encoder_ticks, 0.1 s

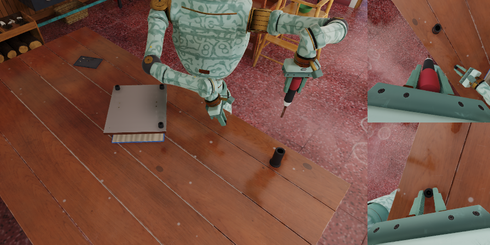R joints 77 -2 -83 79 -132 80 -38, 455 162 39, -2 42 -91, 100 5 0, 22. L joints 132 68 -100 99 -126 134 -3, 473 400 304, 0 0 -100, 25 -97 0, 37. Torso joints 244. Base. Camera 1325 225 972, -64 -19 -74, -27 96 -1
2921,2028,1100,2943,541,2959,1615,22,3546,2822,911,3171,619,3568,2012,37,244,0,0,2048

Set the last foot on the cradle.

2928,2029,1101,2950,543,2964,1618,20,3548,2822,911,3170,619,3570,2010,0,244,0,0,2048
